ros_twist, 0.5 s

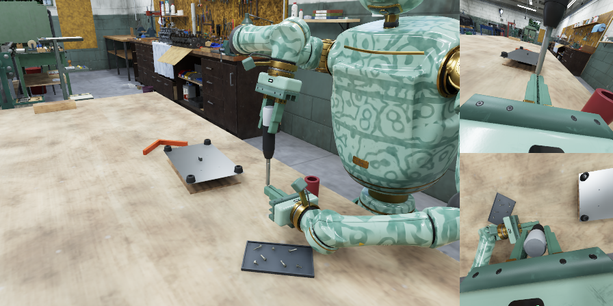R 503 1 1002, 26 0 -97, 0 -100 0, 31. L 499 11 829, 0 -100 1, -100 0 0, 2. Base. Camera 958 655 1251, -44 -82 -37, -88 48 -2

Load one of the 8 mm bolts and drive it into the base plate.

right_twist: {linear: {x: 0.000, y: -0.002, z: -0.017}, angular: {x: 0.00, y: 0.00, z: 0.00}}
right_gripper: {position: 0.000}
left_twist: {linear: {x: 0.001, y: 0.000, z: 0.000}, angular: {x: 0.01, y: 0.00, z: 0.00}}
left_gripper: {position: 0.003}
cmd_vel: {linear: {x: 0.000, y: 0.000}, angular: {z: 0.000}}
